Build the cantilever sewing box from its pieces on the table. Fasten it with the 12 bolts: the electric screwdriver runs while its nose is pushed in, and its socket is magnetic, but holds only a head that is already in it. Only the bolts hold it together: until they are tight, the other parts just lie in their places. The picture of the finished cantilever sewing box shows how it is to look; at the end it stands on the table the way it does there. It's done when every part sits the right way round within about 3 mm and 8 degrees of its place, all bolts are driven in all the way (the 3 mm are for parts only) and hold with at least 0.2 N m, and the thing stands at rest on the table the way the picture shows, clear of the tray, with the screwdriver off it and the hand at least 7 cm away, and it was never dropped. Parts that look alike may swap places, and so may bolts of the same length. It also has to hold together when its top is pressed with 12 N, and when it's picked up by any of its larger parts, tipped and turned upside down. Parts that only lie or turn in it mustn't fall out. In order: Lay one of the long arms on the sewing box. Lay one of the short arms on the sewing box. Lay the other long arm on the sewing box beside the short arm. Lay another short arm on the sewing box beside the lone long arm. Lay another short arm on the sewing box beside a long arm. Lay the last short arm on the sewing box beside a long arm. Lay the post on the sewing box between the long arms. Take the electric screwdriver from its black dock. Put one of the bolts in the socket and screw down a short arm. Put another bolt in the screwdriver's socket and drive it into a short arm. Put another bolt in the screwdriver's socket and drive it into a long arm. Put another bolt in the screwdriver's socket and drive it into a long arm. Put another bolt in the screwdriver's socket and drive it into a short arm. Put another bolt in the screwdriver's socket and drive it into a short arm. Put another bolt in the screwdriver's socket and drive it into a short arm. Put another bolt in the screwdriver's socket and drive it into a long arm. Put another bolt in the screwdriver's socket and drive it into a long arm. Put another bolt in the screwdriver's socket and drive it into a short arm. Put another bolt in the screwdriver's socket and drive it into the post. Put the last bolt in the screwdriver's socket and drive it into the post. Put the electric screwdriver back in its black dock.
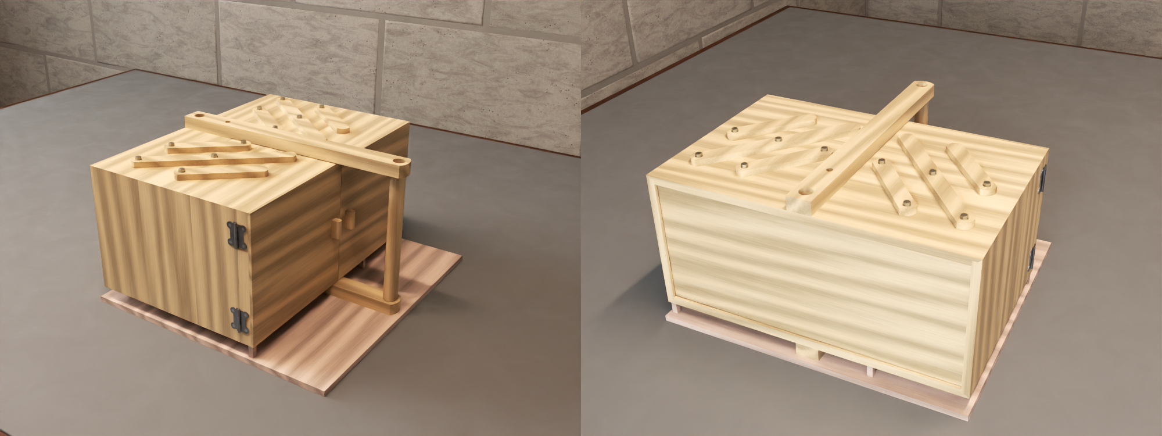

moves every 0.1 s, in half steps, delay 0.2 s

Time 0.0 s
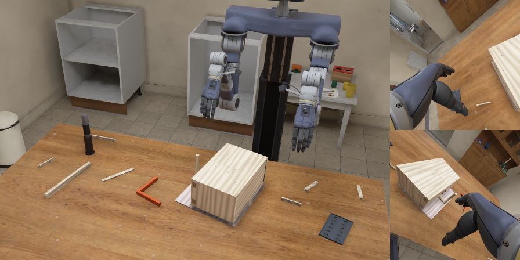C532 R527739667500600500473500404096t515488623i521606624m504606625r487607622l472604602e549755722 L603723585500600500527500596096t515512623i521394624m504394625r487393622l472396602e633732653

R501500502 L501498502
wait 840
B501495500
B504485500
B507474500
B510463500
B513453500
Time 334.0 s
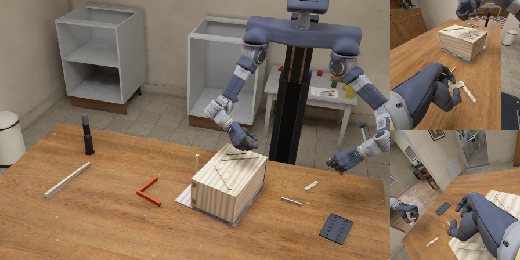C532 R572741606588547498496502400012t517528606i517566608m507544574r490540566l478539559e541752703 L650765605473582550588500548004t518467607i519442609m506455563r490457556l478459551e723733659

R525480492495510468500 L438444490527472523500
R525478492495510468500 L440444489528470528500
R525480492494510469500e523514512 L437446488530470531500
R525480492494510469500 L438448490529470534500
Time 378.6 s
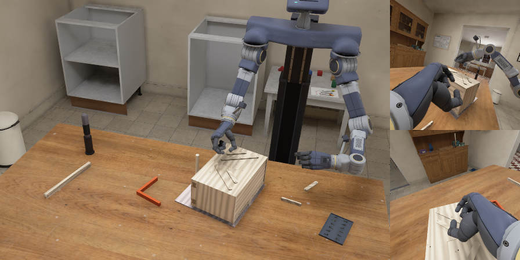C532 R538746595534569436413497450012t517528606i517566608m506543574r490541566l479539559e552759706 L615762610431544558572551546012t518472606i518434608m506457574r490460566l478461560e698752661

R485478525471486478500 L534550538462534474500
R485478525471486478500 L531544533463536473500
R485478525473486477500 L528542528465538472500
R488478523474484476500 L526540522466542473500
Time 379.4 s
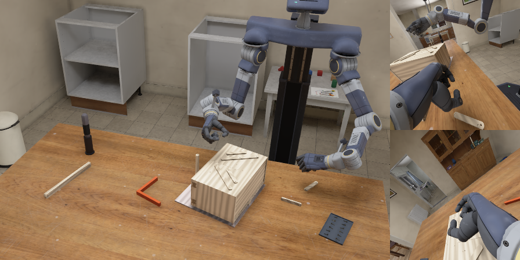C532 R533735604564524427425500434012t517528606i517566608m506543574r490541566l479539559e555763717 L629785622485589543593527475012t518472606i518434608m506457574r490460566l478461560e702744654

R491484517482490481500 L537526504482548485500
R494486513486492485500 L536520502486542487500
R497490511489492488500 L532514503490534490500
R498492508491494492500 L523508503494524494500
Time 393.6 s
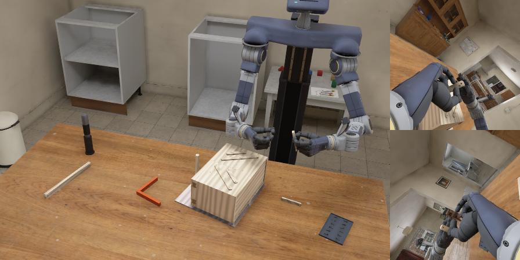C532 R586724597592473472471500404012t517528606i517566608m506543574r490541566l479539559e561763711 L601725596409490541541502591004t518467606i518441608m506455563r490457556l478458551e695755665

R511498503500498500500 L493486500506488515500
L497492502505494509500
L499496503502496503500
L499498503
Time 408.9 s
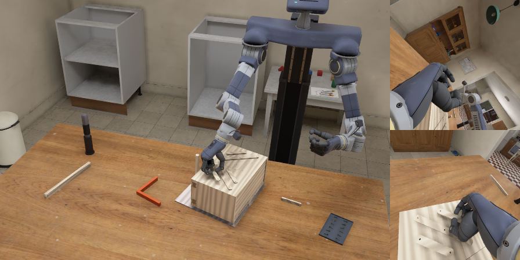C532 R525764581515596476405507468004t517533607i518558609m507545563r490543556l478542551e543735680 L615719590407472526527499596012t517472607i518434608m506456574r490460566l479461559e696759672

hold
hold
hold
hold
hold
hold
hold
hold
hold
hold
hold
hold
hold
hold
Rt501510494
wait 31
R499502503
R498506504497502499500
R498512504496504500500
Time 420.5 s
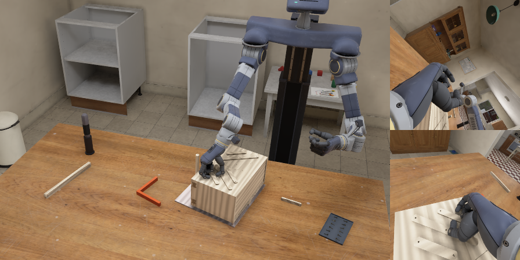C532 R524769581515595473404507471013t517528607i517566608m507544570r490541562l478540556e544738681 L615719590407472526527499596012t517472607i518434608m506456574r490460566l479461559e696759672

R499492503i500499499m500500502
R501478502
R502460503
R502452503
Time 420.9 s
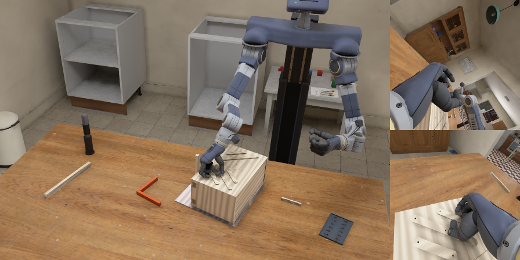C532 R524767581515595473404507471012t517528607i517566608m507544574r490540566l478539559e544737681 L615719590407472526527499596012t517472607i518434608m506456574r490460566l479461559e696759672

R499454503e490480490
R499468503
R499486503
hold
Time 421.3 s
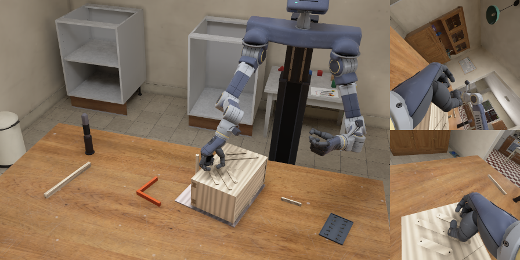C532 R524758581515595473404506471012t517528607i517566607m507544574r490540566l478539559e543734679 L615719590407472526527499596012t517472607i518434608m506456574r490460566l479461559e696759672

R501498502
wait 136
L499500503
R501492502 L500506504498502497500
R499486498 L500512504498502492500t500503500i500497500
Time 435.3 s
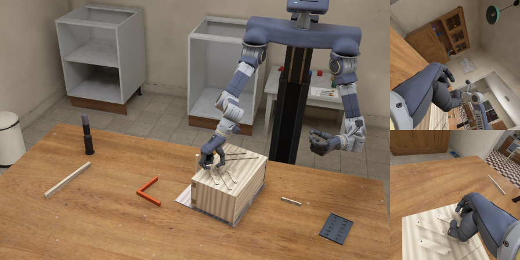C532 R524758581515595473404507471012t517528607i517566607m507544574r490540566l478539559e542734679 L615720590407473526527499596012t517472607i518434608m506456574r490460566l479461559e696759672

R500472496 L501526506495502484500t499506500i499494500
R499458494 L502542508492502475500
R498440492 L502558511488502468500e521490497
R499428491 L503572512485504462500
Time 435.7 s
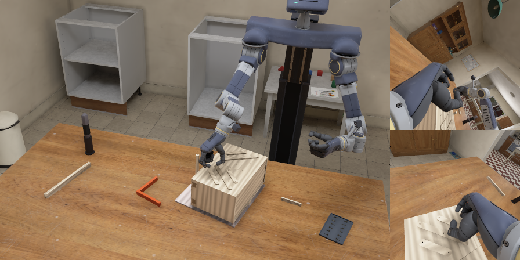C532 R524752580515595473404507471012t517528607i517566607m507544574r490540566l478539559e542730677 L615726591405485528529500596020t517478607i517429608m506456574r490460566l479461559e698758672

R499420491500498500500 L505580513482504457500
R499416494 L504582514478504455500
R498416497 L503582512477504453500
R500418500501500502500 L502580511476504451500e519490496
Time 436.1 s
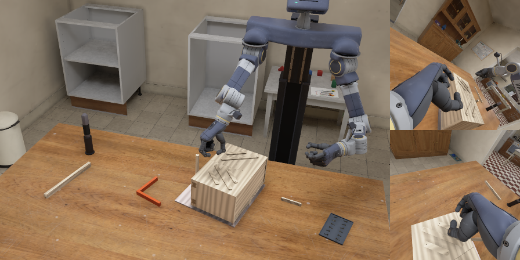C532 R523735578515595473405507470012t517528607i517566607m507544574r490540566l478539559e542720671 L616745594407519530532503595021t516478607i517428608m506456574r490460566l479461559e702757672

R499420503 L500580507475504450500
R500420504 L496580505474504448500
R501420509e497444488 L489580502477504444500e512480472
R503420512 L486580499480502442500
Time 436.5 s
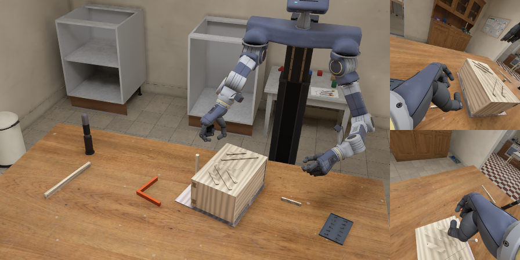C532 R523717577515595473405506470012t517528607i517566607m507544574r490540566l478539559e542708667 L616765595422558526537508593021t516478607i517428608m506456574r490460566l479461559e705755671

R501424513500502500500 L485580497483502443500
R504430514 L484578496485504446500
R504442514 L486568496486504452500
R504454511497500499500 L489556497488502463500e478484466
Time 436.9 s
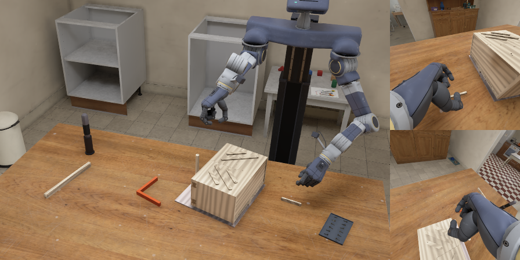C532 R523702579514595473405506471012t517528607i517566607m507544574r490540566l478539559e542699666 L614782594450585519541504591021t516478607i517428608m506456574r490460566l479461559e705752665

R503468510 L495538499492500475500
R500480507 L498520501494502485500
R500492504
R502498503 L500502504499500498500
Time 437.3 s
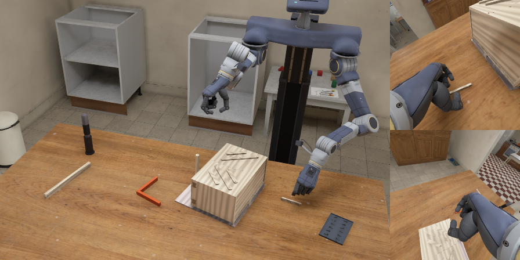C532 R524693581515595472405506471012t517528607i517566607m507544574r490540566l478539559e542692665 L613794592474596512544500590021t516478607i517428608m506456574r490460566l479461559e700748658

hold
hold
hold
hold
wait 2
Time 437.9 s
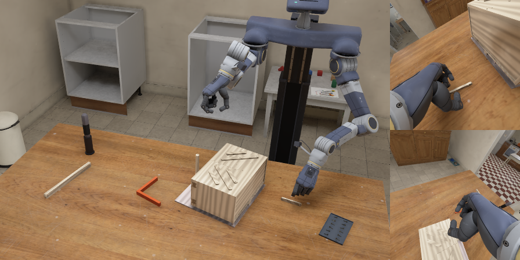C532 R524693581515595472405506471012t517528607i517566607m507544574r490540566l478539559e542692665 L613794593475596512544500590021t516478607i517428608m506456574r490460566l479461559e700748658

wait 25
L501504502
L501518502
L499532503
L498542501500502500500
L500544500
L501536502
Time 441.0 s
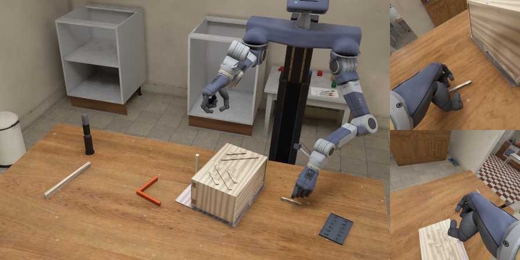C532 R524693581515595472405506471012t517528607i517566607m507544574r490540566l478539559e542692665 L613800593475596512544500590021t516478607i517428608m506456574r490460566l479461559e699750659

L502524503
L504512507
L504504511
L504500511
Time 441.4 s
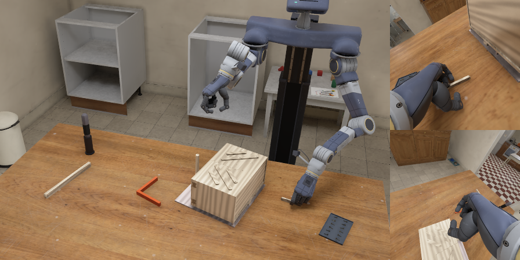C532 R524693581515595472405506471012t517528607i517566607m507544574r490540566l478539559e542692665 L613807593475596513545500589021t516478607i517428608m506456574r490460566l479461559e698751661

L506496510
L506496510
L503496510
L502498508
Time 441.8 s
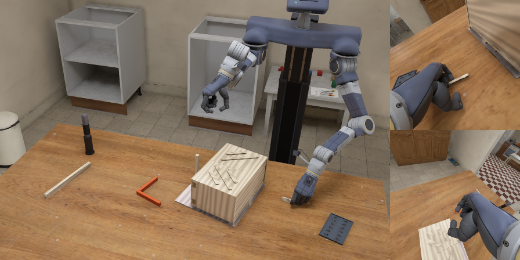C532 R524693581515595472405506471012t517528607i517566607m507544574r490540566l478539559e542692665 L614807595475596512544500590021t516478607i517428608m506456574r490460566l479461559e699753663

L503498505
hold
hold
hold
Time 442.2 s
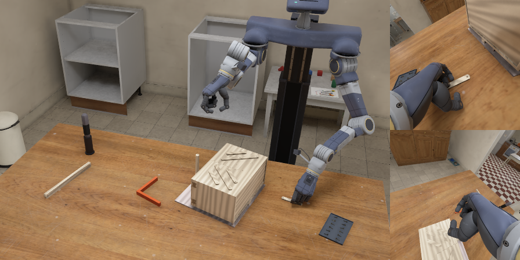C532 R524693581515595472405506471012t517528607i517566607m507544574r490540566l478539559e542692665 L615807596475596512545500590021t516478607i517428608m506456574r490460566l479461559e699753664

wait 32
L498500497
L495500491e496490481
L494502490
L494506490
L496508493
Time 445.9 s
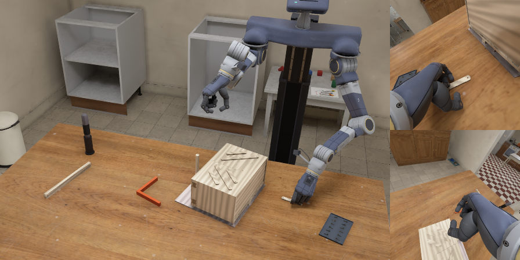C532 R524693581515595472405506471012t517528607i517566607m507544574r490540566l478539559e542692665 L614807594475596512545500590021t516478607i517428608m506456574r490460566l479461559e699752662

L499508498
L499506503
L500502504
hold
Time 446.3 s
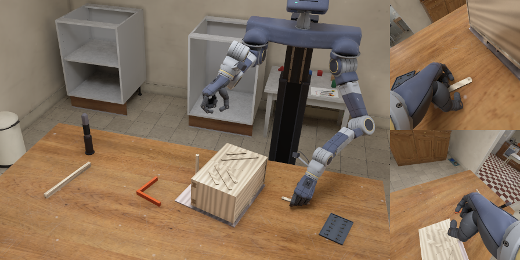C532 R524693581515595472405506471012t517528607i517566607m507544574r490540566l478539559e542692665 L613809593475596513545500590021t516478607i517428608m506456574r490460566l479461559e697751660

L501500502
hold
hold
hold
hold
Lt501499500
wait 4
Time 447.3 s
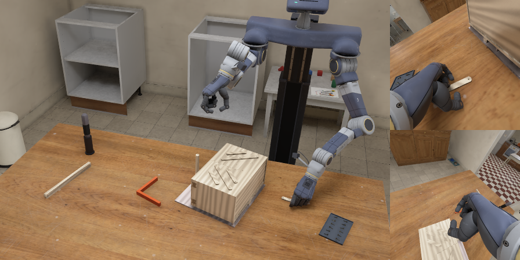C532 R524693581515595472405506471012t517528607i517566607m507544574r490540566l478539559e542692665 L613809593475596512545500590021t516478606i517428608m506456574r490460566l479461559e697752660

hold
hold
hold
Lt499500499
hold
hold
Li500499500
Lt500500501
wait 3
Lt501501500
Li500501500
Lt501495500i500505500
hold
Lt500496500i501505500
Lt500498500i501505500
Li501505500
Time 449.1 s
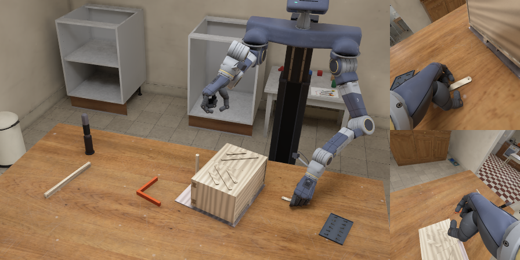C532 R524693581515595472405506471012t517528607i517566607m507544574r490540566l478539559e542692665 L613810593475596513545500590015t517474606i517432608m506456574r490460566l479461559e697752660

Lt500498500i500505500
Lt500497500i500505500
Lt500496500i500505500
Lt500496500i500505500
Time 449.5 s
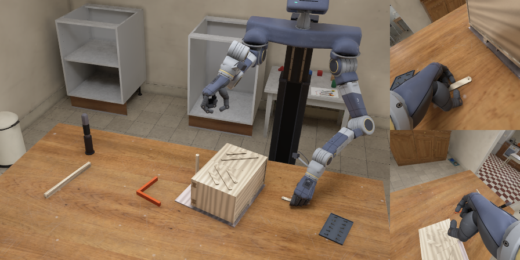C532 R524693581515595472405506471012t517528607i517566607m507544574r490540566l478539559e542692665 L613810593475596513545500590009t517471606i518439608m506456574r490460566l479461559e697752660

Lt500496500i500503500
Lt500500499i500502499
Lt501497498i501505497m500500498r500499498l500500499
Lt501493496i502508495m500500497r500500497l501500497
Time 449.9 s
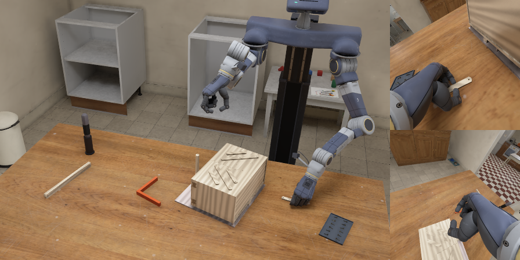C532 R524693581515595472405506471012t517528607i517566607m507544574r490540566l478539559e542692665 L613809593475596512545500590005t517469607i518442608m506456574r490460566l479461559e697752660

Lt501491496i502509495m500500497
Lt500490495i502511494m500500497r500500497l501499497
Lm500500497r500500497
Lm500500497r500500497l500500498
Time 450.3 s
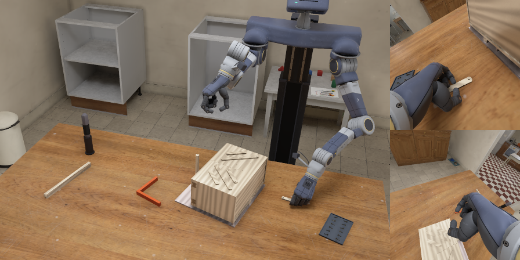C532 R524693581515595472405506471012t517528607i517566607m507544574r490540566l478539559e542692665 L613809593475596512545500590004t518468606i519442608m507456571r491460563l479461556e698752660

Lm500500497r500500497l500500498
Lm500500497l500500498
Lm500500497r500499497l500500498
Lm500500497l500499498
